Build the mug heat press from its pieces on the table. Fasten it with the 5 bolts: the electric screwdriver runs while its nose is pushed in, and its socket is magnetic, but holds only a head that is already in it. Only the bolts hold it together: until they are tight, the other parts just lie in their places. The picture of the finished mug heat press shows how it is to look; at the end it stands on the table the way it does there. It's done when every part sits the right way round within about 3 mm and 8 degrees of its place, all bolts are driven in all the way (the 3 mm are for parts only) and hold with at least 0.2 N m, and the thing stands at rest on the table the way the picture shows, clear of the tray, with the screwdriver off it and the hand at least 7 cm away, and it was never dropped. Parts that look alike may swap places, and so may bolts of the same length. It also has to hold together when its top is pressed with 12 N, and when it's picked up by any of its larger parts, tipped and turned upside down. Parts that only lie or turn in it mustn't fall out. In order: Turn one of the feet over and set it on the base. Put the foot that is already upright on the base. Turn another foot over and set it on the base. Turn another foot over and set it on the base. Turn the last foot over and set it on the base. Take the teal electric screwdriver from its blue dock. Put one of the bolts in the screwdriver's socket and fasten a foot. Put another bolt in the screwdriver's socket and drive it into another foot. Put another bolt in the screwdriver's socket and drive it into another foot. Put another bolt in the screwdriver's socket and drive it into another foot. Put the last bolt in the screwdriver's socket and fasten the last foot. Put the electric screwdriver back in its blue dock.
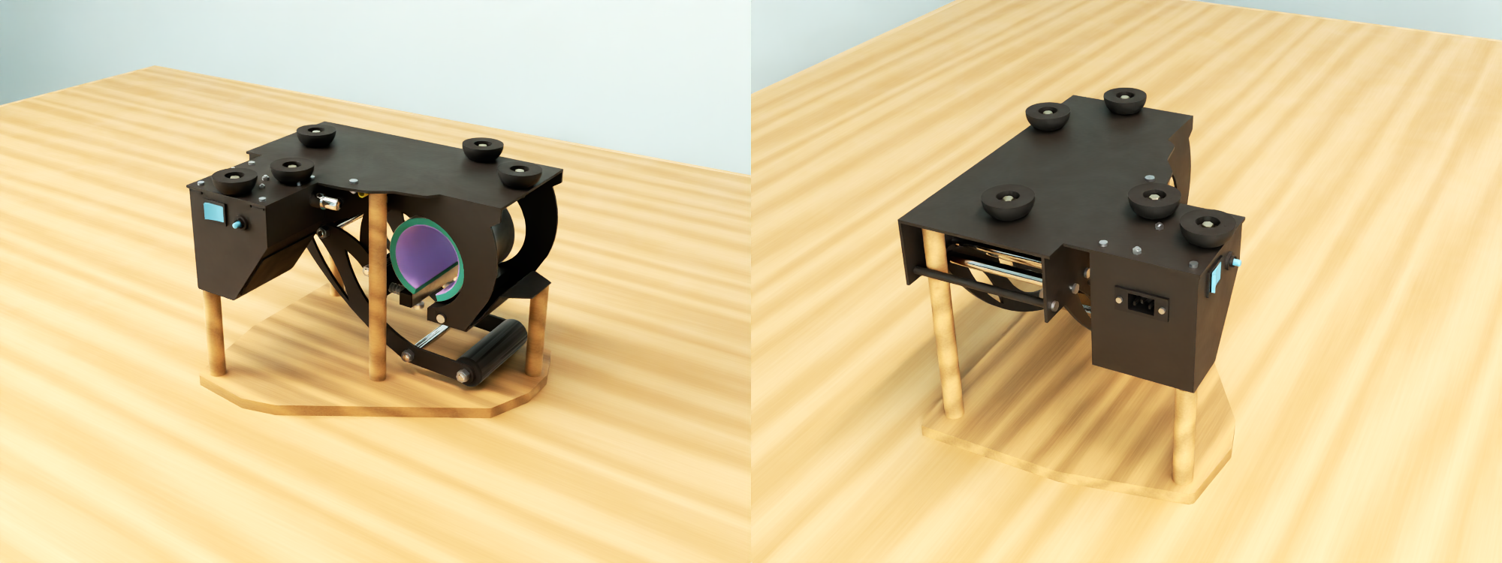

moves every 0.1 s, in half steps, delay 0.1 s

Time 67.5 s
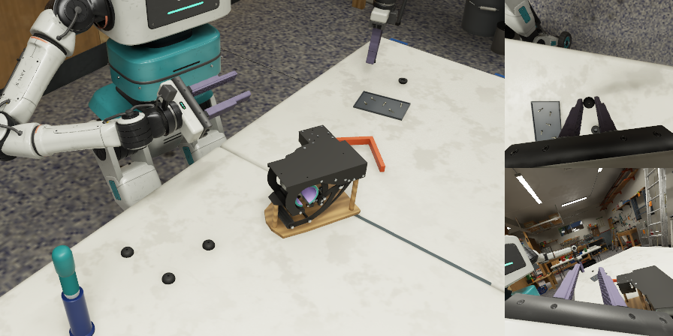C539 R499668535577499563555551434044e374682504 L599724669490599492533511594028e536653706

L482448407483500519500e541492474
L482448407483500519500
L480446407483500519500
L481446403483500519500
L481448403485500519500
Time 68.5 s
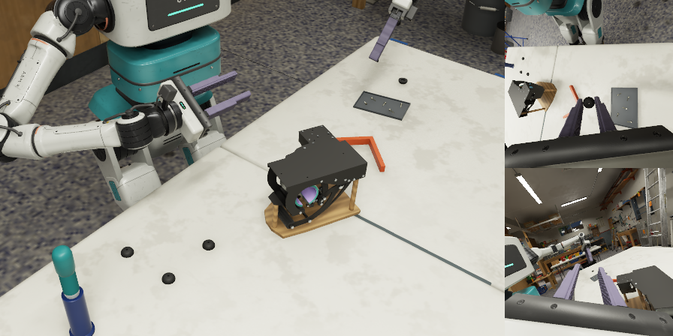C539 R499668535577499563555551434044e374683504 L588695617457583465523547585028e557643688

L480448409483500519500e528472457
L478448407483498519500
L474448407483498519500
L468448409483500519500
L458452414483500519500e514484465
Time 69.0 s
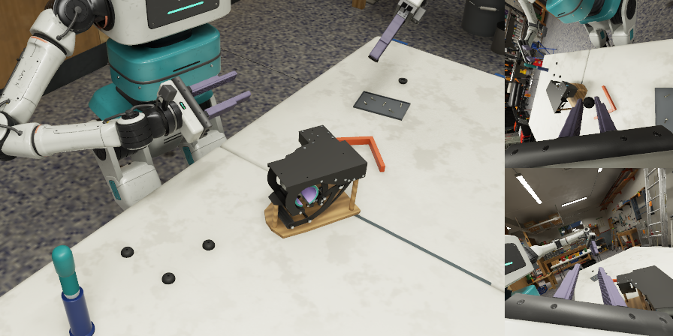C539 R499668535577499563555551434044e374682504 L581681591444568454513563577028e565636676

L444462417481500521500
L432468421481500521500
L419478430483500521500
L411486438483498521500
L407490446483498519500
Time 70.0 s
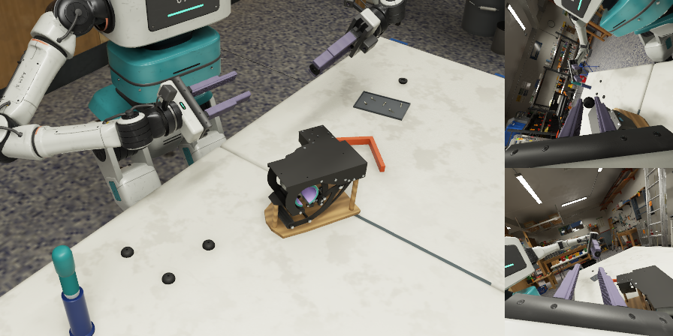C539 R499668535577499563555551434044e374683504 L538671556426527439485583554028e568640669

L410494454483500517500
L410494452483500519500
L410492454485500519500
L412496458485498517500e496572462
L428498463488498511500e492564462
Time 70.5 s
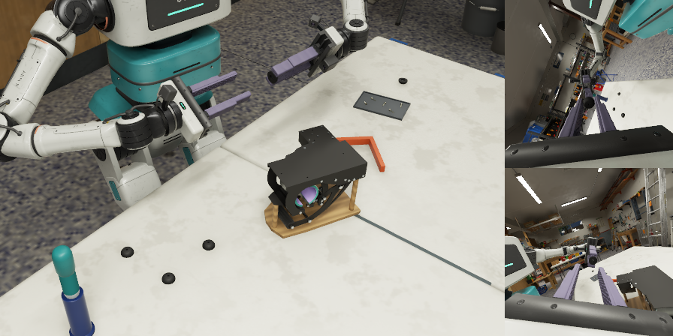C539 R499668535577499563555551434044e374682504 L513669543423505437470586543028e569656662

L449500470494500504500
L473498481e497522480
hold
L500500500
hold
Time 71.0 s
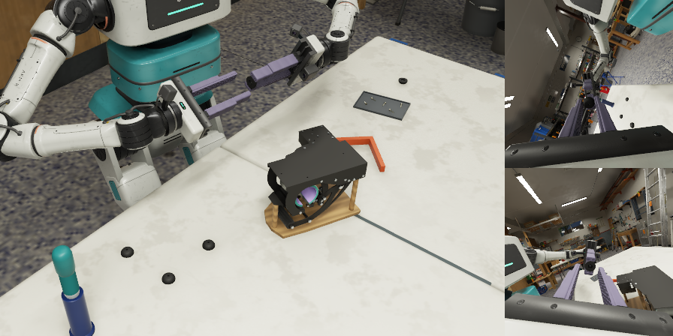C539 R499668535577499563555551434044e374682504 L504668538423500436467586539028e568667655

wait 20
R502500502
R514500507
R525500515
R527500517
R523500515
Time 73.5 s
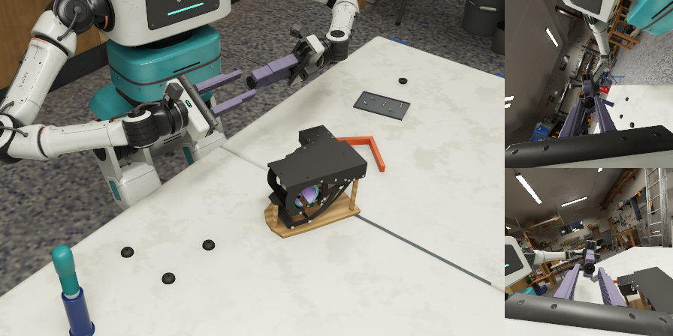C539 R502668538577499564555551434044e377683503 L504668538423500436467586539028e568666655

R512500507
hold
R500500500
R500500500500500502481
hold
hold
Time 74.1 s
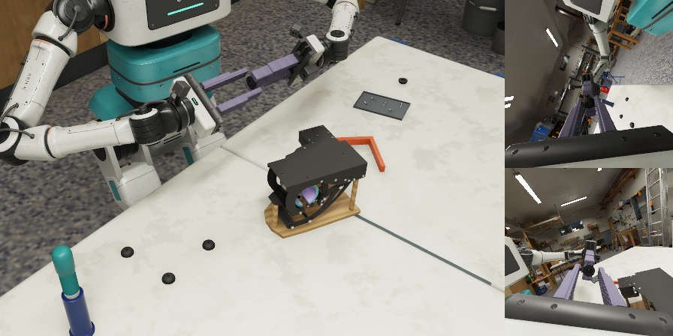C539 R505668539577500564555551434044e380683503 L504668538423500436467586539028e568666655

hold
hold
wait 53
L500500500500500500516
hold
hold
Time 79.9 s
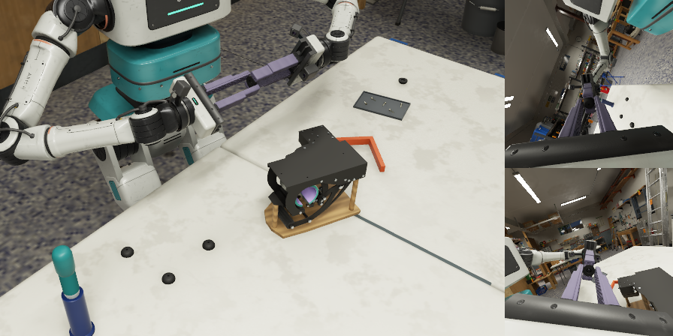C539 R505668539577500564555551434028e380683502 L504668538423500436467586539028e568666655

hold
hold
hold
R494500494 L506500506
R483500479 L519500519e493504522
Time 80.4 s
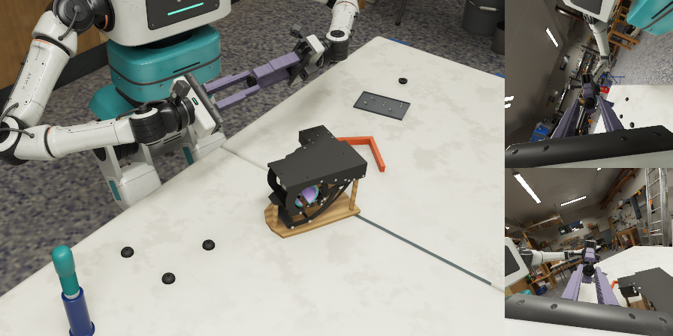C539 R505668539577500564555551434028e380683502 L504668538423500436467586539044e568666655

R483504471496500504500 L536506534502500498500e490502541
R499512474487500515500 L548518548508500492500e488492553
R517518477479500523500 L559528559513500483500e487484561
R527520475477500527500 L563534567517500479500
R531520473477500529500 L565538571519500479500
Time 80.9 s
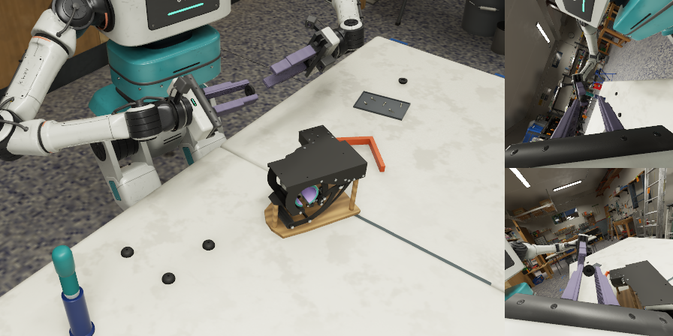C539 R505671532576516563548550428028e380677499 L516673550424511436475586545044e566665666

R531520473475500529500 L569538571517500479500
R531522473475500529500 L569540573517502479500
R531522471475500527500 L567538573519502479500
R529520471475502527500 L567536573519500479500
R527520471475502529500 L569536573519500477500
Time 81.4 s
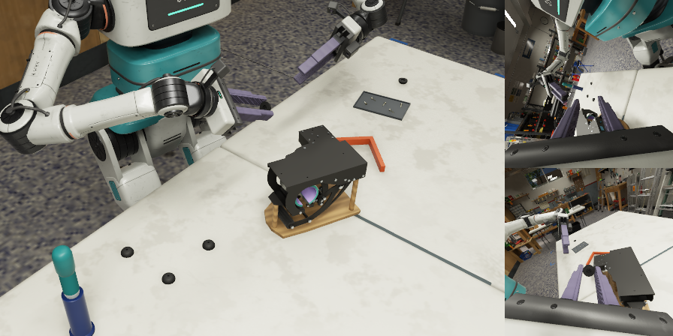C539 R513677524567549556536544418028e395666490 L535683570429536440491580559044e562651681

R527518471475500529500 L571534573519502477500
R529516471475500529500 L571534573519502479500
R529516471475500527500 L569534573517500479500
R529516469475500527500 L569532573517500479500
R527518469475502529500 L571532573519500479500
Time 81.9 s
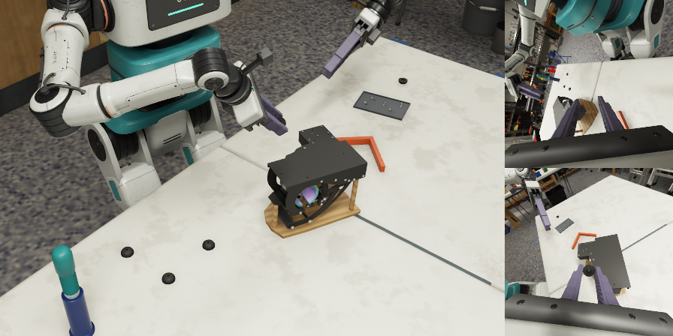C539 R520682516549577541526532409028e414653488 L555692591438559448507569572044e558640688

R527518469475502529500 L573536573519500477500
R525516469475500527500 L572538575519502477500
R525514469475500527500 L570536577519502479500
R527514469475500527500 L572534575519500479500
R527514469475500527500 L572534575519500477500
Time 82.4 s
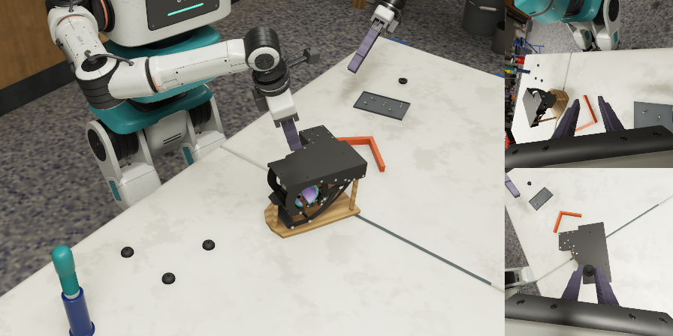C539 R527687507526594522519517403028e435641493 L575701611452578460519553582044e555636691

R524514467475500527500 L571534573519500477500
R525512469475500527500 L571534573519500479500
R521514475479500523500 L572532575519500479500
R515520485485500515500 L572530577519500477500
R508520492 L574530575519500477500
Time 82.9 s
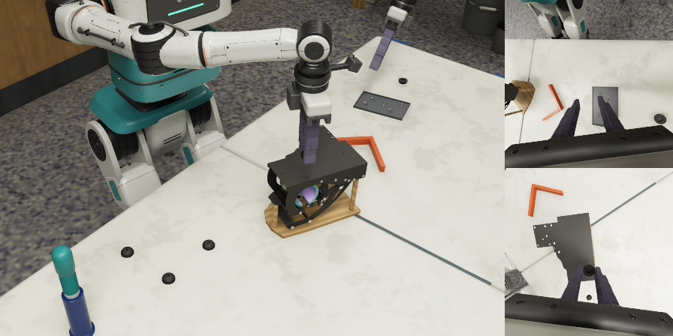C539 R533690499502600502517502401028e458633510 L595710632469592475528534590044e555634691

R502512496496500500500 L573532573519500477500
L573532573519500477500
R500500500500500500500 L574530575519500477500
L572530575519500477500
L571532571517500477500
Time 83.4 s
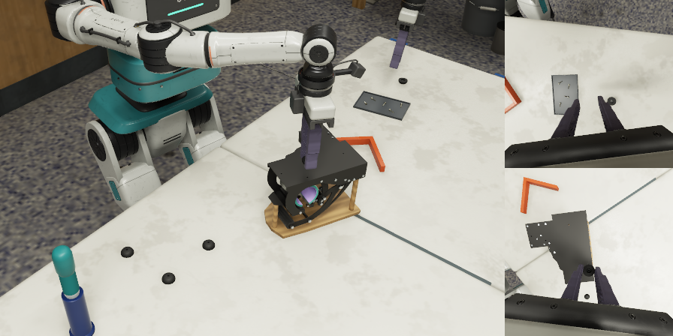C539 R533692498500600500516499401028e461634513 L615718653490599492533511594044e555635690

L557538555513500483500
L529544529508500492500
L510538506
L502520498
R500500500
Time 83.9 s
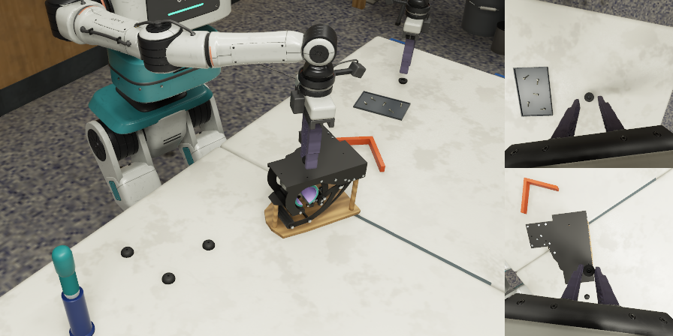C539 R533692498500600500517500401028e461634513 L625728662499600500534501594044e557640688

hold
hold
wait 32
R500504500 L500502500
R502518500 L502514502
R502530500 L502528504
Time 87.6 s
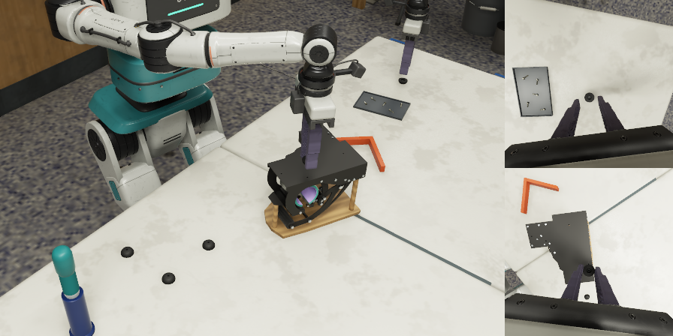C539 R533693498500600500517500401028e461634513 L625728662499600500534501594044e557640688

R502534502 L500538502
R502528500 L500538500
R500520500 L500530500
R500512500 L500522500
R498508500
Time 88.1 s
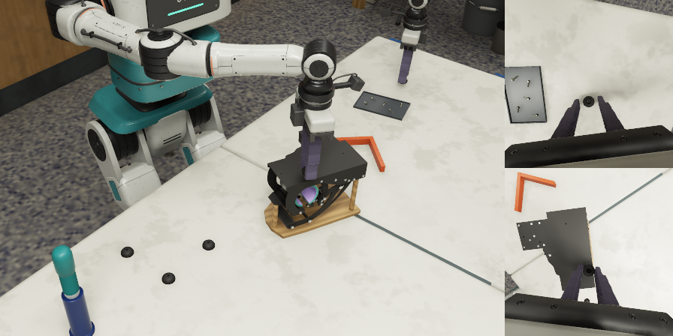C539 R534700499500600500517500401028e461638512 L625737662499600500534501594044e559644687

R498506500
R500506500 L500500502
R500506500
R500506500 L500500500
R500502500
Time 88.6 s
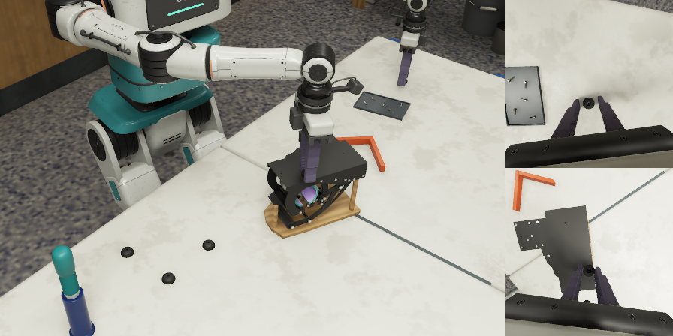C539 R534702499500600500517500401028e461639512 L625738662499600500534501594044e559644686

hold
R500502500500500500509 L500500500500500500481
hold
hold
hold
hold
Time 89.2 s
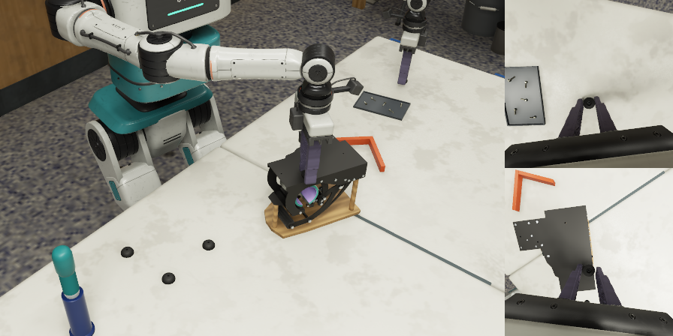C539 R534702499500600500516500401037e461639512 L625738662499600500534500594028e559644687

hold
R500498500
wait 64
R500498500 L500498500
R500482500 L500482500
R494464500500500500507 L500466496
R466466492 L491460476
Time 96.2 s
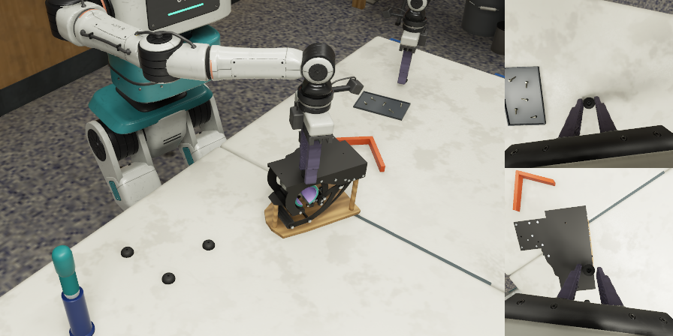C539 R534701499500600500516500401037e461638512 L625737662499600500534500594028e558644687

R433478481 L480462453
R413492476 L469464431
R407500478 L462470420
R405504480 L460474414
R403504481 L460474412
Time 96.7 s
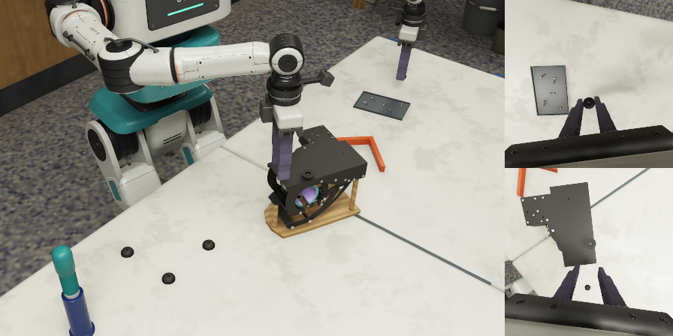C539 R516695494501600499517499401044e442636497 L618727648500600500534500594028e558640688

R401508479 L458474412
R403512479 L458476414
R405516480 L458476414
R405522480 L456472412
R407530478 L456472412
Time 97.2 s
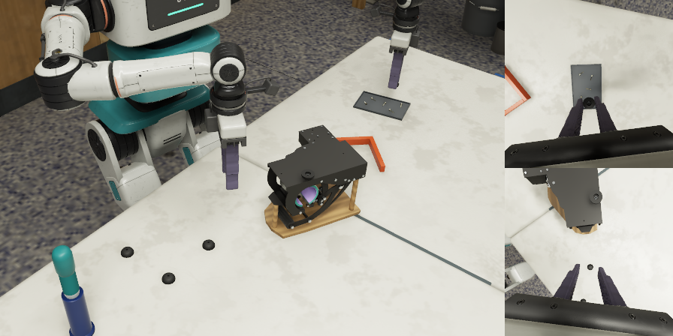C539 R490698489501600499517499401044e416639487 L607720625500600500534500594028e561648683

R411536478 L456474412e522536449
R413542478 L458476414
R413544480 L462478414
R413546480 L462478414
R415546482 L460476412
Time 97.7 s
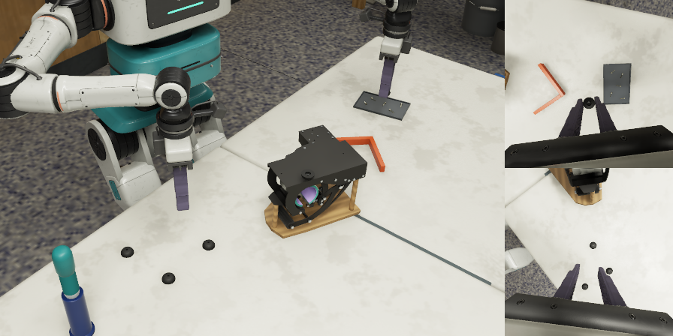C539 R465708483501600499517499401044e391644487 L595712601500600500534500594028e567658668

R415548482 L458476412e519506425
R415550482 L456476412e521482429
R419550484 L458476414e517472429
R429550483 L460478414e511472427
R457548490 L462476414e506472424
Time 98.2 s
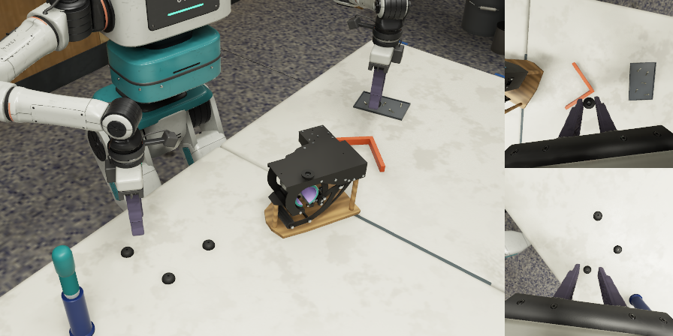C539 R442721478501600500516500401044e370647494 L584706576500600500534500594028e572658647

R486544497 L462472412e502470420
R498526500 L460472412e498462420
L458472414e492462422
L458472416
L458472414e480472419
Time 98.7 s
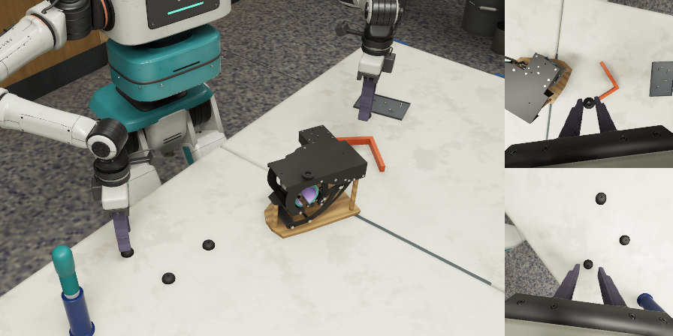C539 R436730477500600500516500401044e366648496 L573698553499600500534500594028e571649624

Re500502500 L458474414e474464419
L460472416
L460474418
L462484424
L473498443
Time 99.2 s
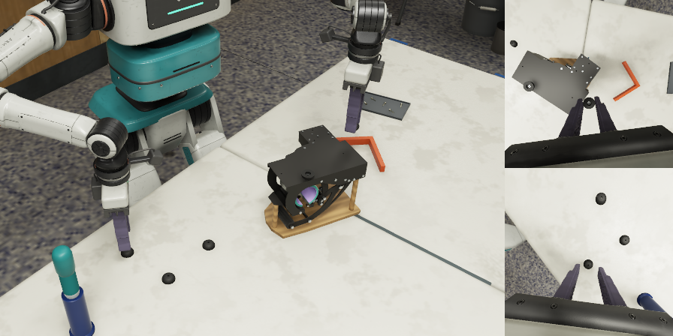C539 R436730477500600500516500401044e366648496 L561691529499600501534500594028e563641601

L486510467
L495512486
hold
L500500500
hold
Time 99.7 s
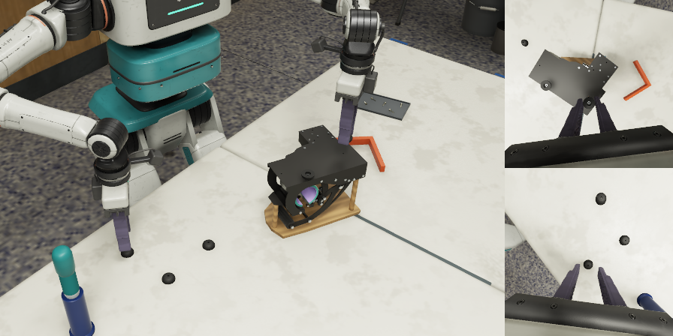C539 R437730477500600500516500401044e366648496 L557692521499600500534500594028e557641593

hold
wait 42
R500504500 L500506500
R500516502 L498518500
R500530504 L496528500
R500540504 L498532500
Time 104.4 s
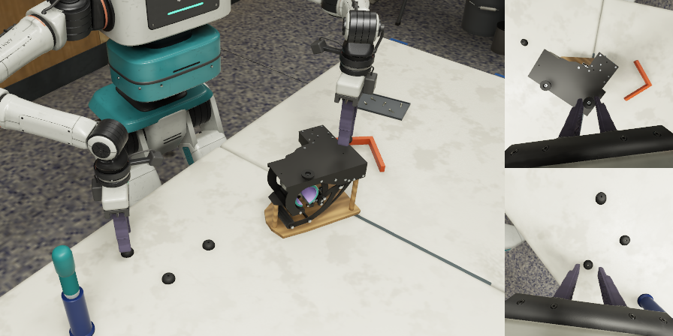C539 R437732477501600500516500401044e366648496 L557693521499600500534500594028e558642593

R500540502 L500528500
R498532502 L500518500
R500520502 L500510500
R500510500 L500506500e502496502
L500506500
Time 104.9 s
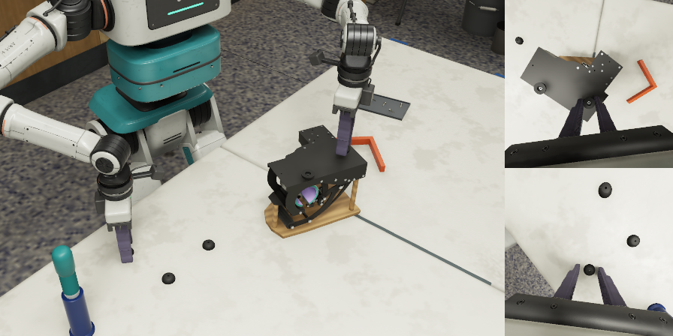C539 R436740478500600500516500401044e368651495 L557700521499600500534500594028e558645594

L500506500
L500506500
hold
hold
R500500500500500500481 L500502500500500500509
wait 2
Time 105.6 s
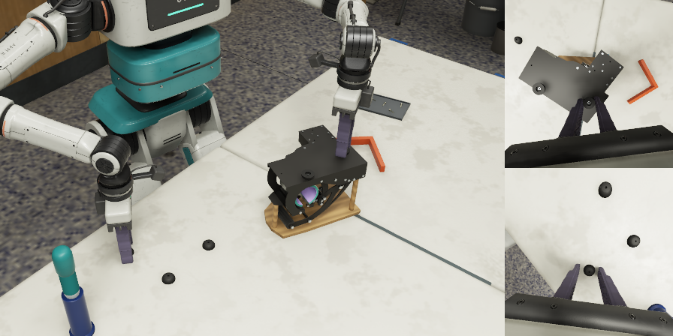C539 R436741478500600500516499401044e367652495 L556701521499600500534501594028e558645594

hold
hold
hold
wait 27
R500498500 L500496500
R500482500 L500480502
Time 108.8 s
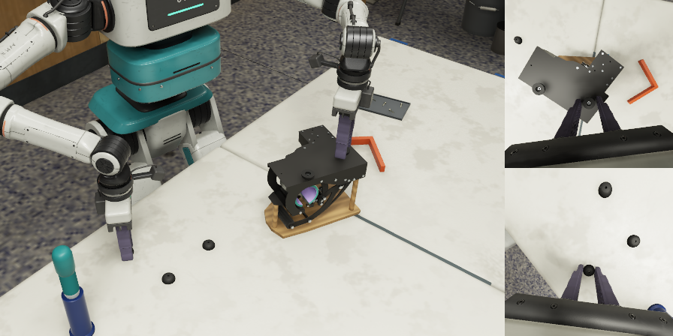C539 R437741478501600500516500401028e367652495 L556701521499600500534501594037e558645594

R502464500 L498464502500500500507
R512454509506500494500 L490464504494500506500
R525454521511500487500 L478472507487500517500
R538454534517500481500 L471482513481500523500
R546454544521500475500 L465484516479500525500
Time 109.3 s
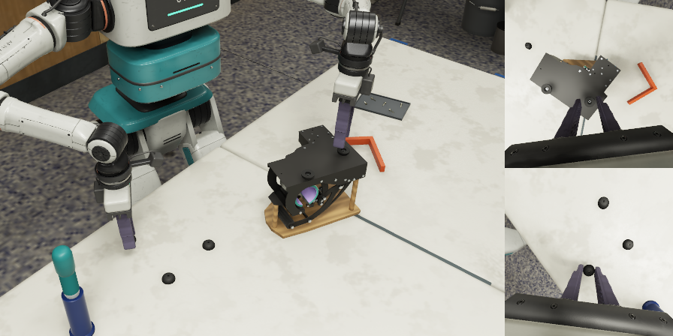C539 R439732480505600503516503401028e366649496 L554694522494600495534507594037e560644598

R550452546523500473500e488486507 L461484516479500527500
R550450546525500473500 L461484516477500529500
R552452548525500473500 L463484516477500529500
R552452550525500473500 L463484518479500527500
R552450548523500471500 L463478516479500527500
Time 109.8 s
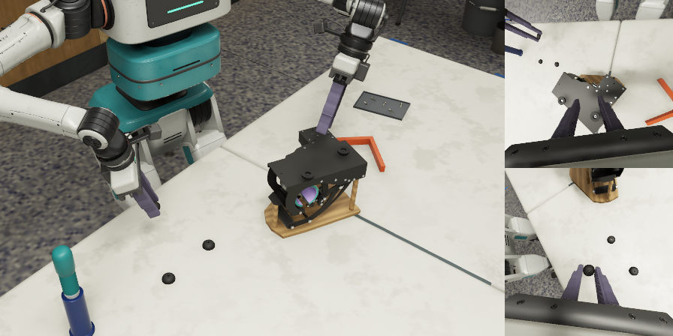C539 R453718492529593524519519404028e363647498 L544690526470592474528534590044e568651614

R550450546523500471500 L463478518477500529500
R550450546523500473500 L465480518477500529500
R550450546525500473500 L465480518477502527500
R550450546525500473500 L465480518477502527500
R548450546523500473500 L465480518479500527500
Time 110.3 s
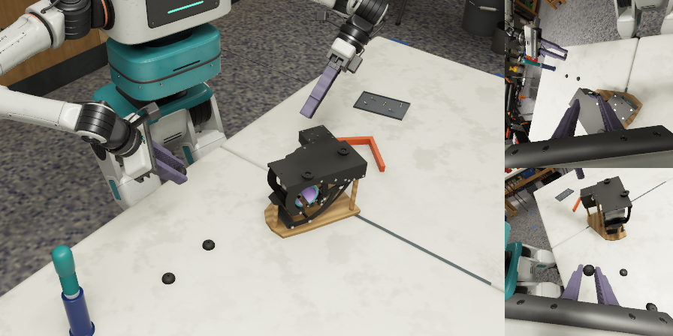C539 R467704505551575542526534409028e362648498 L534684531448574456516559579044e570660630

R548448546523500471500 L465478518479500527500
R548450546523500471500 L465478518477500527500
R546448546523500473500 L465478520477502529500
R544448546525500473500e508510496 L465476522477502529500
R546446544525500471500 L465476520477500527500e488528549
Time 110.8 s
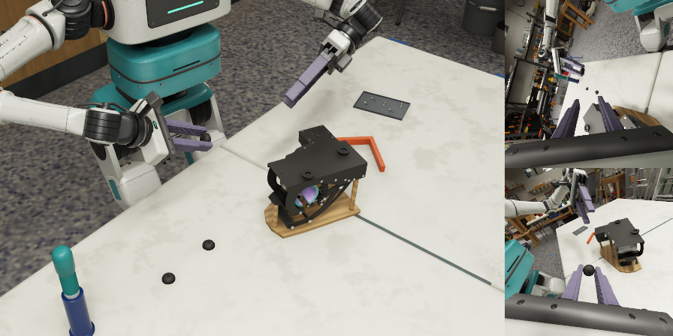C539 R481690518567548556536544418028e363651498 L524678536432547444499576565044e568669645

R548444542523500471500 L465476518477500527500
R548444542523500473500 L467476520477500527500
R546446540523502473500 L469476521477502527500
R544448540523502473500e526530495 L469478519479502527500
R540454538521500475500 L471482513481500525500
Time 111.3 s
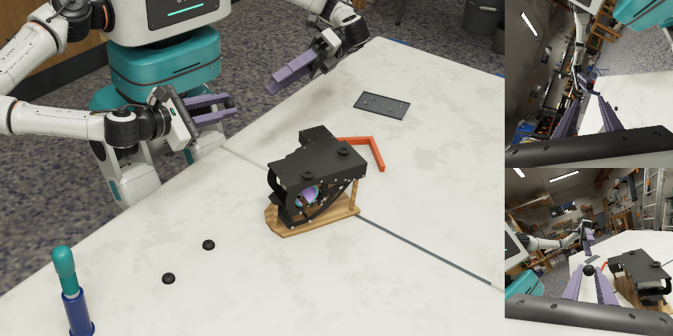C539 R494675530576516563548550428028e369658496 L515672542424516437478585547044e563678657

R536470534513500483500 L472488501487500517500
R531486527 L471494489
R519494515502500498500 L481496489
L494498496500500500500
R500500500
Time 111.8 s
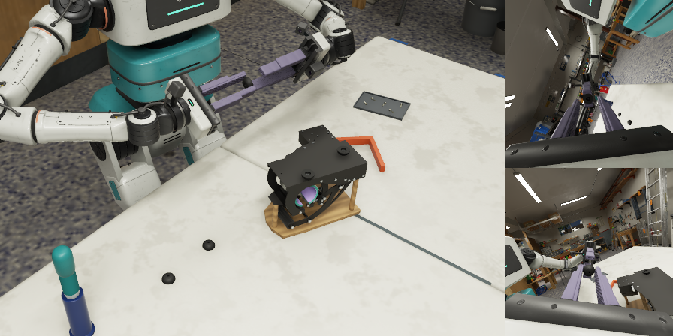C539 R503668538577500564555551434028e376664494 L507669541423500436467586539044e558685657

hold
hold
hold
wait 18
L494500494
L481500481
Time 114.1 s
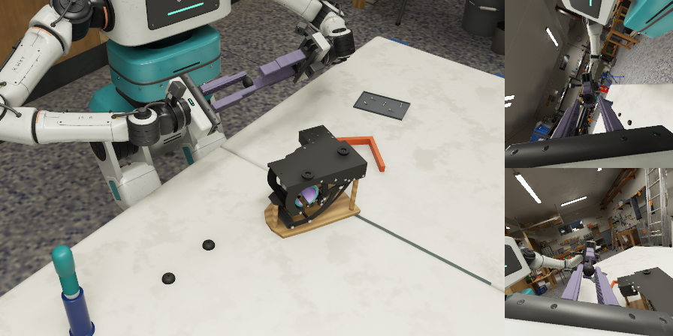C539 R503668538577500564555551434028e376664494 L507669541423500436467586539044e558685658

L475498475
L477496477
L483498485
L492500492
L498500498
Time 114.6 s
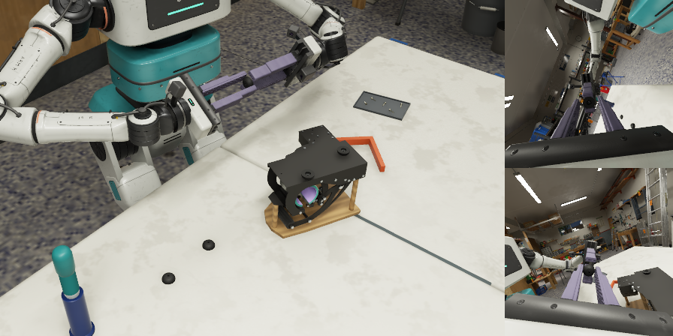C539 R503668538577500564555551434028e376664494 L502668536423500436467586539044e558686652

hold
L500500500500500500481
hold
hold
hold
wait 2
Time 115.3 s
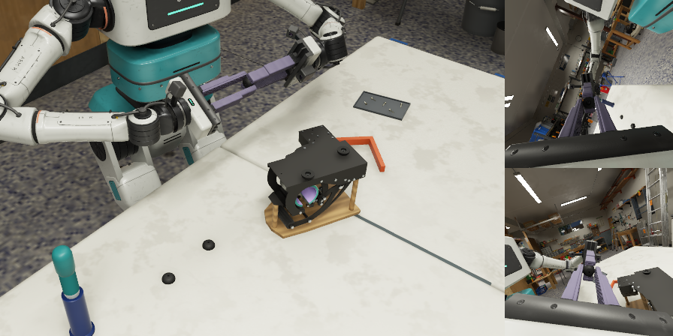C539 R503668538577500564555551434028e376664494 L502668536423500436467586539028e558686651

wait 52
R500500500500500500516
hold
hold
hold
hold
hold
R496500496 L504500504
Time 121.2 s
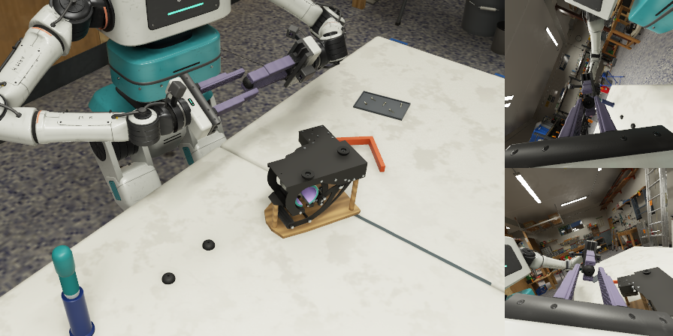C539 R503668538577500564555551434044e376664494 L502668536423500436467586539028e558686651

R483500485 L521502513
R473504475498500502500 L531504515502500496500
R475518471490500510500 L522510499509500488500
R483532469485500519500 L513514483519500479500
R488542465481500525500 L511518473523500473500
